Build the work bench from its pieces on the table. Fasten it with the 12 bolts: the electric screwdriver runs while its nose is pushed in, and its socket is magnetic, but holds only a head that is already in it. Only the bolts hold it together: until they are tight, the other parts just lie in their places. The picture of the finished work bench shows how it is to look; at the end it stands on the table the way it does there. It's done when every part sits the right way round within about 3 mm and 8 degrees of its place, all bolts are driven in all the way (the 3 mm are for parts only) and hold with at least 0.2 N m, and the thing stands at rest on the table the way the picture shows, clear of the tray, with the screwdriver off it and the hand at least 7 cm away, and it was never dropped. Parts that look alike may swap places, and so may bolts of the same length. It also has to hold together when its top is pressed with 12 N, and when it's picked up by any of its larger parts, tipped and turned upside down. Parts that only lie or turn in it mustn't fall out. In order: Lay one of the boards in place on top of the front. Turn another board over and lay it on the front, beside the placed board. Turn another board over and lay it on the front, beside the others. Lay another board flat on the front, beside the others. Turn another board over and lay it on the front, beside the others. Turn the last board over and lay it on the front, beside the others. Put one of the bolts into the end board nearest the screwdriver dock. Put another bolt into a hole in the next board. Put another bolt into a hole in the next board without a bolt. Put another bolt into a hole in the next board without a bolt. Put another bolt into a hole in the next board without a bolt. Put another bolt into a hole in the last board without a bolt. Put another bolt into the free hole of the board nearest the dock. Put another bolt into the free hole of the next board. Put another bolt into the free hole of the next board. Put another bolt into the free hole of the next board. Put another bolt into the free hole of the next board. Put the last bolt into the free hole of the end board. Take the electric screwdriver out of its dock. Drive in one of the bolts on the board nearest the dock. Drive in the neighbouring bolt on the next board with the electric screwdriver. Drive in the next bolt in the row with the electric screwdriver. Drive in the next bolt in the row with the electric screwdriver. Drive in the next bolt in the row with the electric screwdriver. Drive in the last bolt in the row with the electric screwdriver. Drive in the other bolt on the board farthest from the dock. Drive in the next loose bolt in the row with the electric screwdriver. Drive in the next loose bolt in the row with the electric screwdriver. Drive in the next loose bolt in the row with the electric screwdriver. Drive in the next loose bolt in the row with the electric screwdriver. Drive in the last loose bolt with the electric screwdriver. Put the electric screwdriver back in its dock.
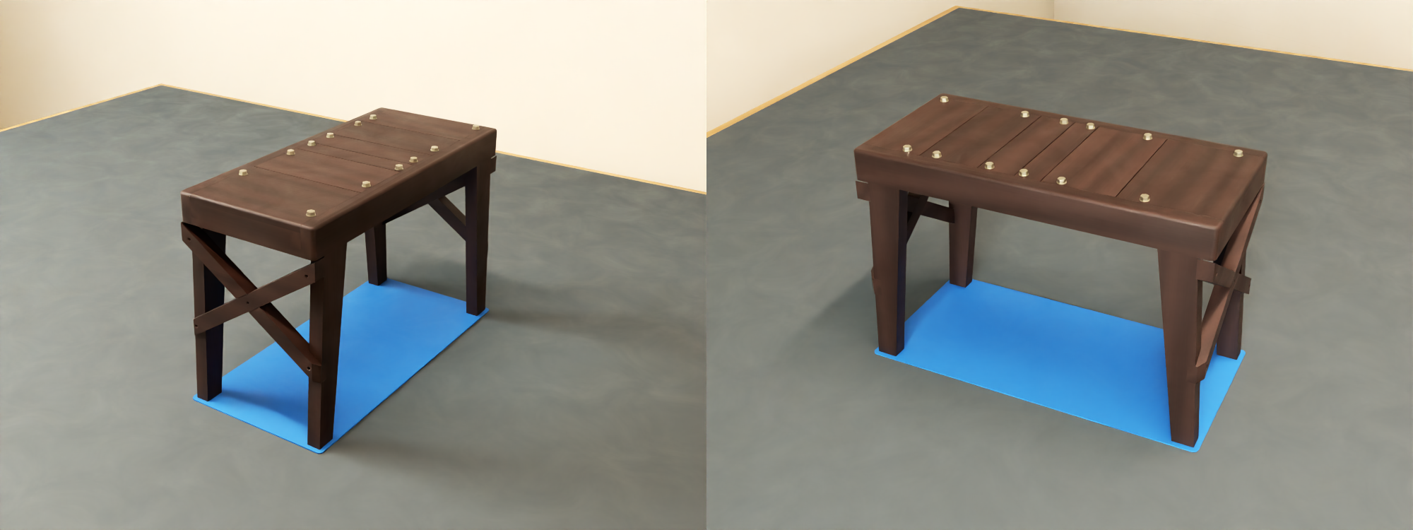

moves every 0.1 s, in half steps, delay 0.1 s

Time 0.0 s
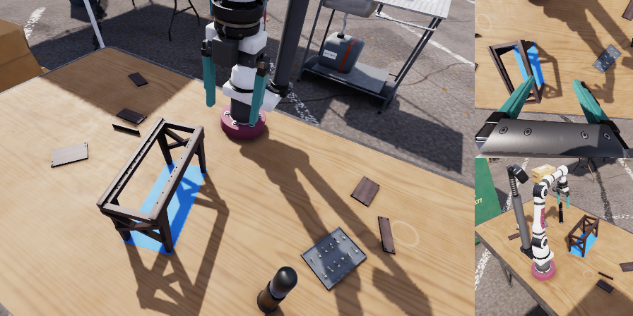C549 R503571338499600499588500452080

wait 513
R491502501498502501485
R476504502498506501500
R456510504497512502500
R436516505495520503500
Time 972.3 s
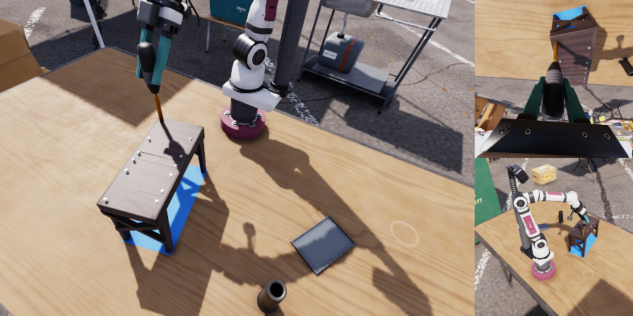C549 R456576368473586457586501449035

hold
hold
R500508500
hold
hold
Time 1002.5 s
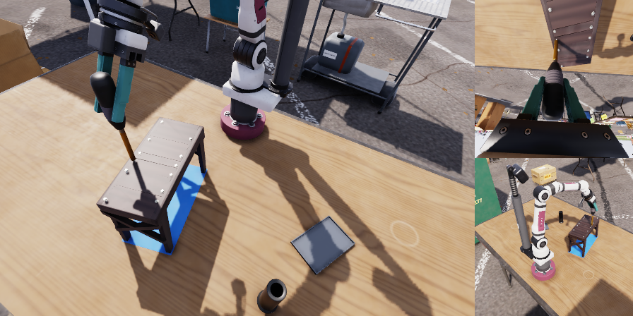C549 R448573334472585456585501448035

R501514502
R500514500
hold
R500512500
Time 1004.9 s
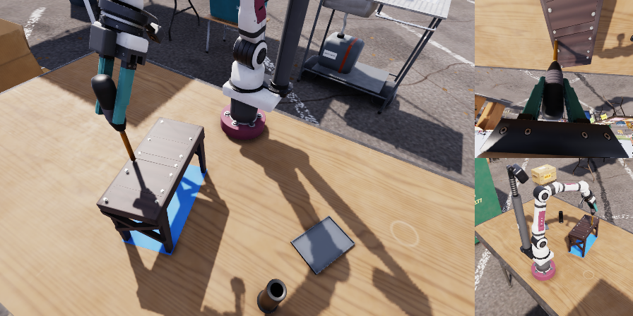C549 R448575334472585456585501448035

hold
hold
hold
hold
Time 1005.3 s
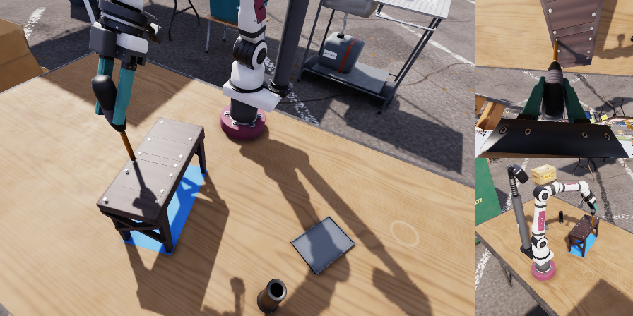C549 R448575334472586456585501448035

hold
hold
hold
hold
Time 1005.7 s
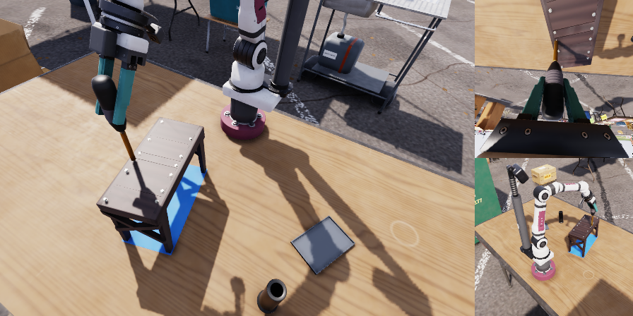C549 R448575334472586456586501448035

hold
hold
hold
hold
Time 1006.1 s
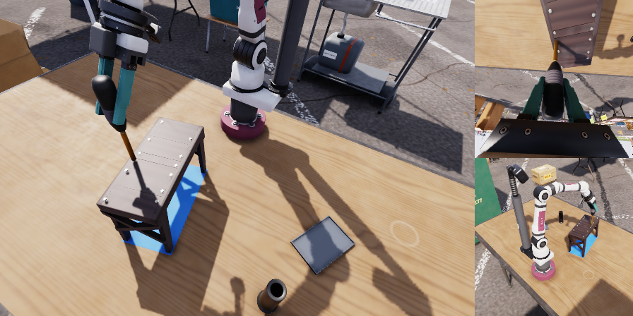C549 R448575334473586456586501448035

hold
hold
hold
hold
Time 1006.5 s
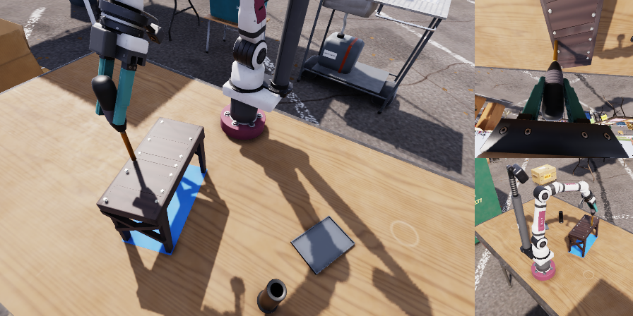C549 R448575334472586456585501448035

hold
hold
hold
hold
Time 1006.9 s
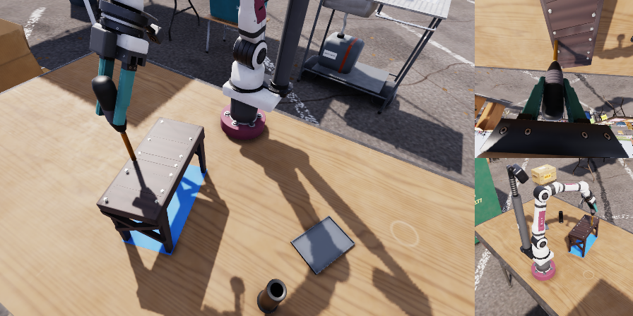C549 R448575334472586456585501448035

hold
hold
R500512500
hold
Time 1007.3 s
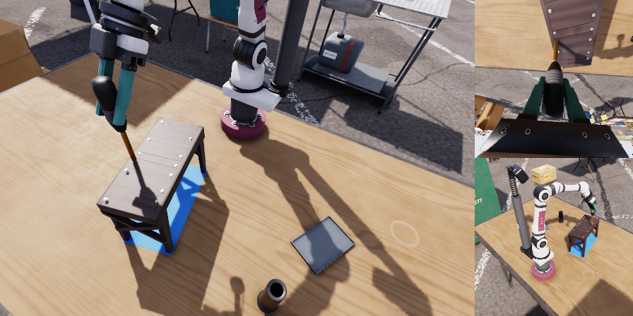C549 R448575334473586456585501448035

hold
hold
hold
hold
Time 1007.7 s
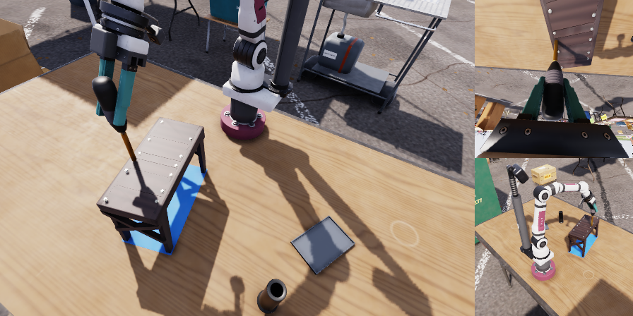C549 R448575334472586456586501448035

hold
hold
hold
R500510500
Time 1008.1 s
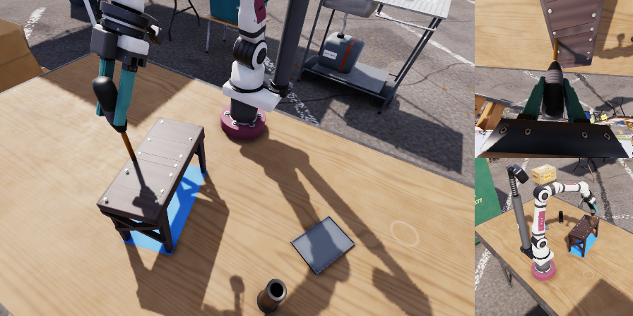C549 R448575334472586456585501448035

hold
hold
hold
hold
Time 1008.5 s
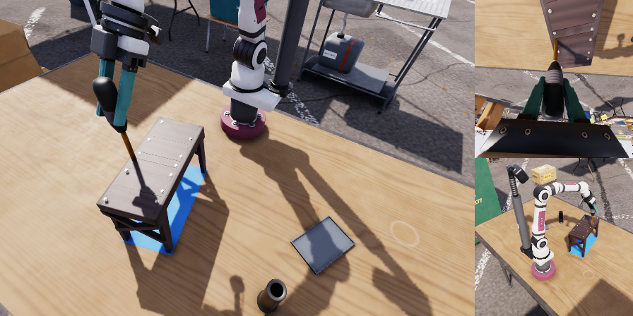C549 R448576334472585456585501448035

hold
hold
hold
hold
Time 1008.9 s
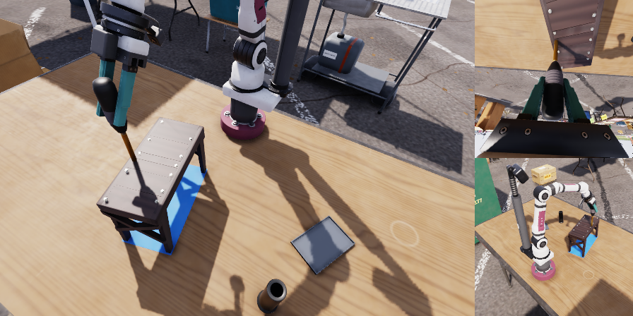C549 R448576334472585456585501448035

hold
hold
R501508502
hold
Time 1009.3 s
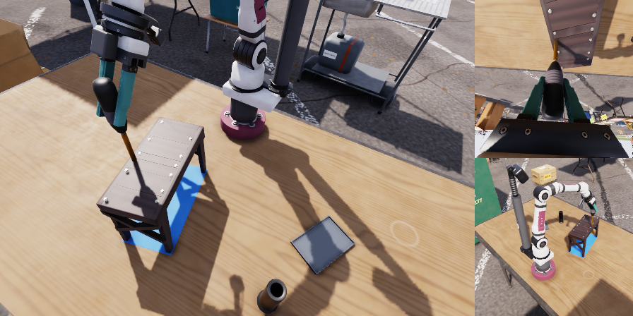C549 R448576334472586456585501448035

hold
R500508500
hold
hold
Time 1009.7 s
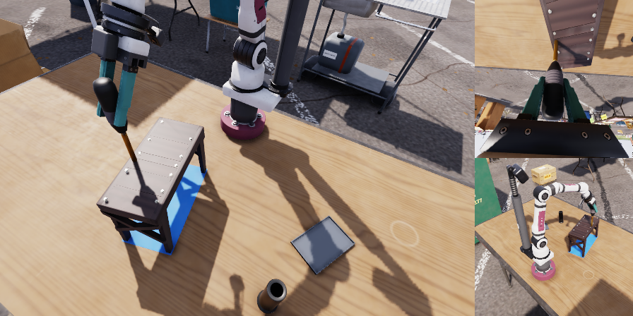C549 R448576334472585456586501448035

hold
R500508500
hold
R500508500501500497500
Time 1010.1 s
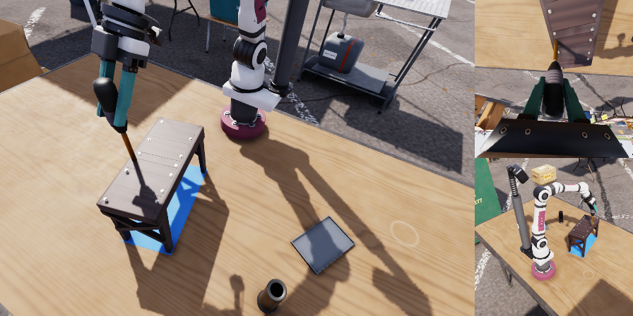C549 R448576334472585456585501448035

hold
hold
R502510499
hold
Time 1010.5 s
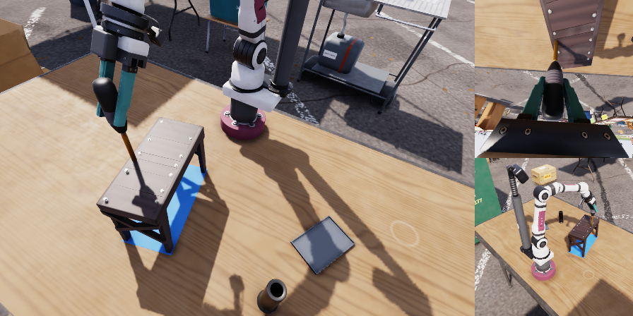C549 R448576334472585456585501448035

hold
hold
hold
hold
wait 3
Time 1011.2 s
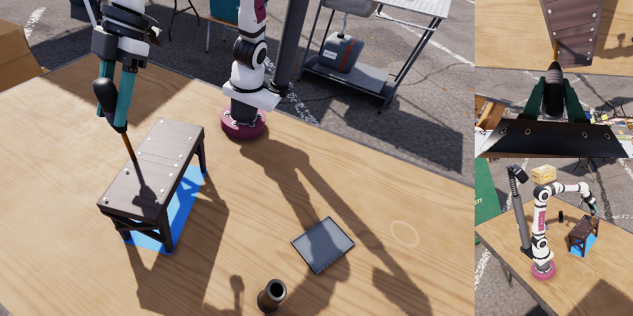C549 R448576334472585456585501448035

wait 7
R500508500
R500506500
R500502500
R500498500
R501496502
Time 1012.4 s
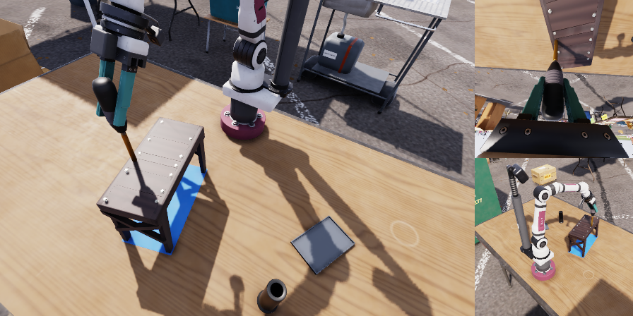C549 R448575334472586456585501448035

R503496501
R503492501
R502486499
R499482494
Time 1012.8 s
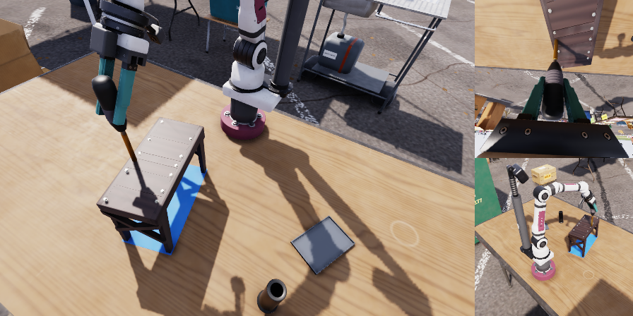C549 R448575334472585456585501448035

R493484476
R491488464
R491492464
R492496470
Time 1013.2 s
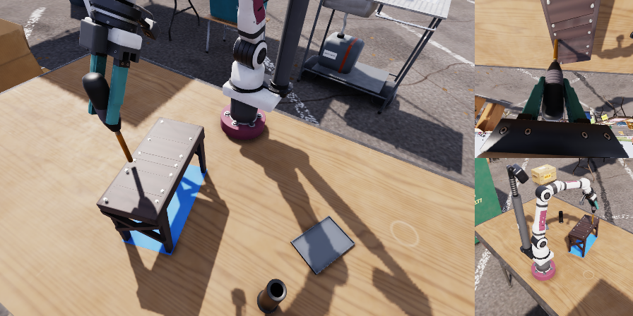C549 R447572329473586457585501448035

R497498483
R500498496
hold
hold
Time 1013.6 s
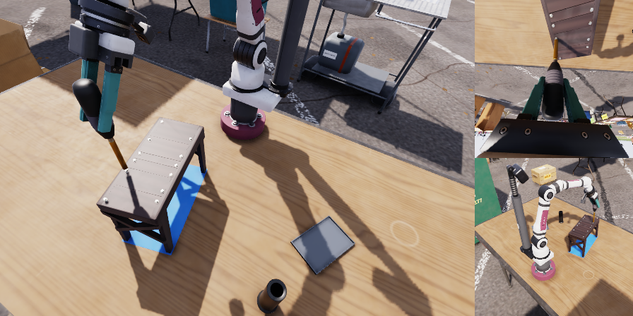C549 R446571325473586456585500448035

hold
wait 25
R500502500
R500504500498500501500
R501508502
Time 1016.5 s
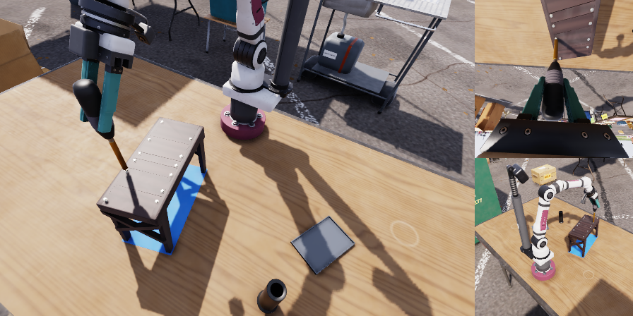C549 R446572325473585456585501448035

R499510503
R498508501
R500508500
R502510499
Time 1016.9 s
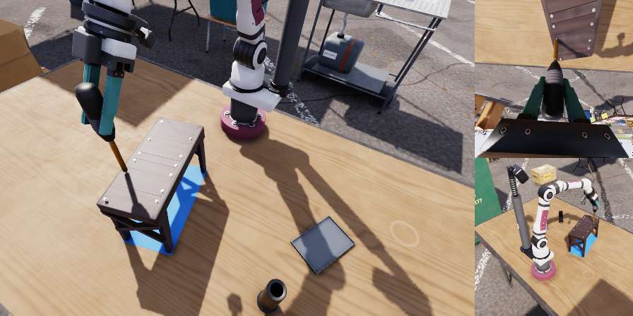C549 R445574325472585456585501448035

R503512501
R501514502
R500514500
hold
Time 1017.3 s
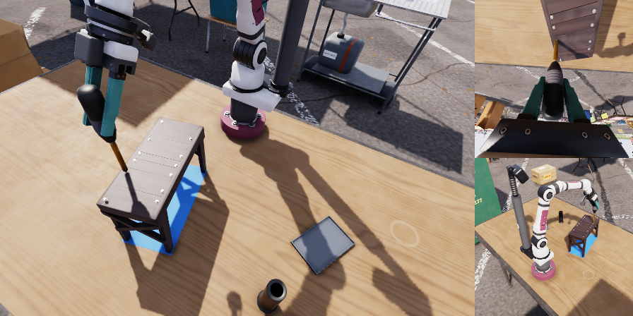C549 R446574326472585456585501448035

hold
hold
R500510500
hold
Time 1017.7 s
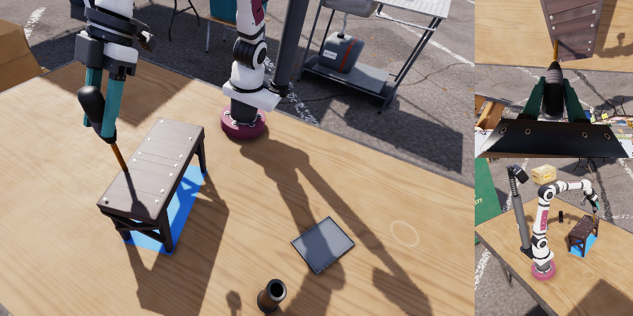C549 R446575326472585456585501448035

hold
hold
hold
R500510500
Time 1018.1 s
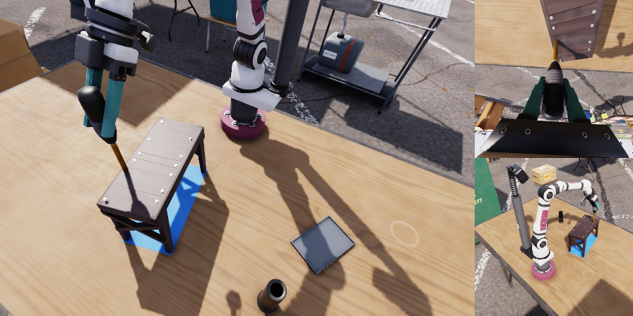C549 R446575326472585456585500448035

hold
hold
hold
R502510499
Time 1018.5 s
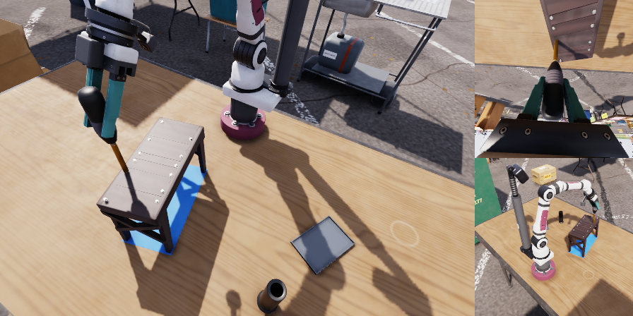C549 R446575326472585456585500448035

hold
R499510498
hold
hold
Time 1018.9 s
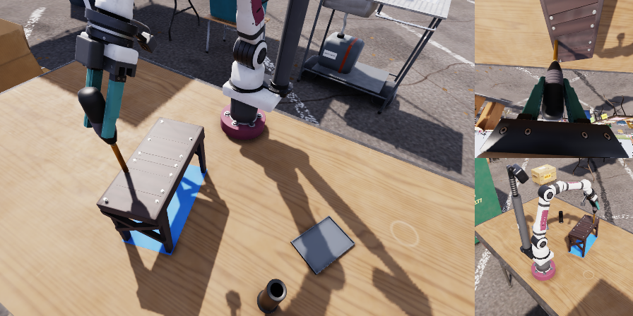C549 R445575325472585456585500448035

hold
hold
hold
hold
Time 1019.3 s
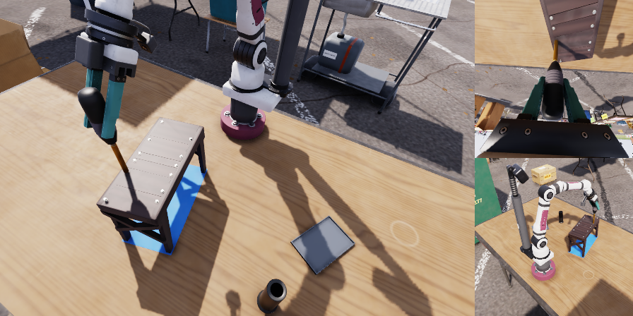C549 R445575325473585456585500448035

hold
hold
hold
hold
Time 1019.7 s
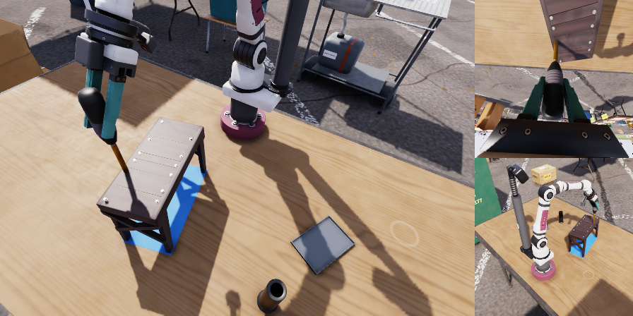C549 R446576325472585456585500448035

hold
hold
R500508500
hold
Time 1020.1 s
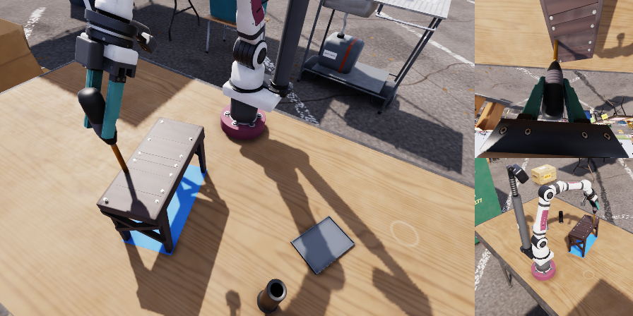C549 R446576325472585456585500448035

hold
hold
hold
hold
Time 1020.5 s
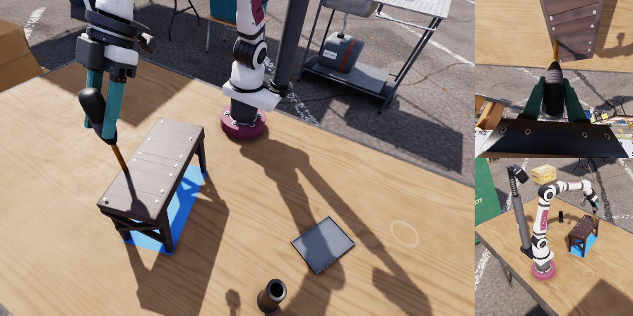C549 R446576326472585456585500448035

hold
hold
hold
hold
